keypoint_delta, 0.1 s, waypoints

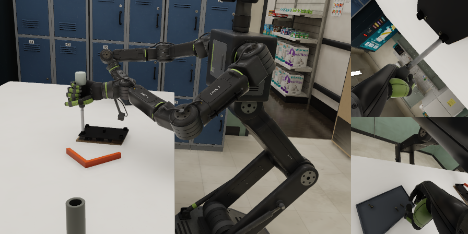R -213 467 1705, 11 99 13, 79 0 -61, 0, tips 17 36 106, 19 58 108, 6 44 74, -10 40 66, -22 39 59. L -362 344 1145, -74 6 -67, 66 -13 -74, 0, tips 35 -65 102, 20 -38 68, 6 -37 68, -9 -32 64, -22 -30 62. Base. Camera 507, 2 31 95, 100 -7 0

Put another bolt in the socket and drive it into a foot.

R500500500497500503504500498t500501500i500499500m500500499r500500500l500501500 L500500498502498499501498499t498496498i501492488m501494489r499489489l500489486 B500500500
